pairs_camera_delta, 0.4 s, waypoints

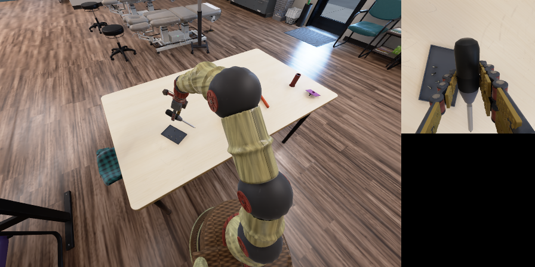R -160 -111 910, -29 41 86, 32 -81 50, 36. Base. Camera 793, 0 -59 -81

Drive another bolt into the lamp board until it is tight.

position x=+146 y=-67 z=-21 rotation rx=+10.2 ry=-7.6 rz=+14.9 grip=-36 | base forward=+0 left=+0 turn_left=+0.0
